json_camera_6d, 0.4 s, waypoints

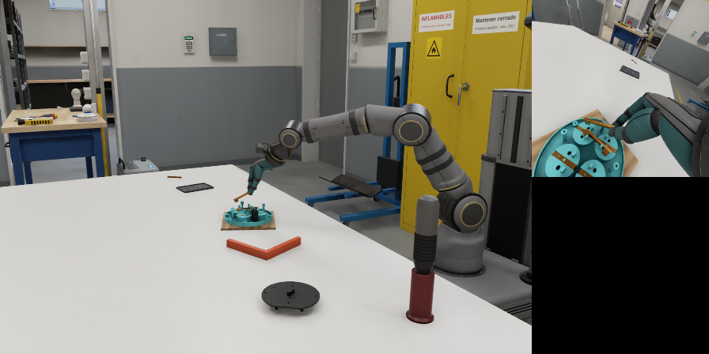R -44 40 1407, -33 94 4, -40 -18 90, 0, tips 14 33 105, 14 44 106, 6 37 54. Base. Camera 448, -1 -97 -23
{"arm": {"position": [-0.044, 0.040, 1.407], "rotation": [-0.853, -0.279, -0.440, -0.405, -0.178, 0.897], "gripper": 0.000, "thumb": [0.014, 0.033, 0.105], "index": [0.014, 0.044, 0.106], "middle": [0.006, 0.037, 0.054]}, "base": [0.000, 0.000, 0.000]}

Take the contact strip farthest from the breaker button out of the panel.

{"arm": {"position": [0.019, 0.030, 1.353], "rotation": [-0.612, -0.332, -0.718, -0.738, -0.086, 0.669], "gripper": 0.000, "thumb": [0.014, 0.041, 0.102], "index": [0.016, 0.036, 0.103], "middle": [0.006, 0.037, 0.054]}, "base": [0.000, 0.000, 0.000]}
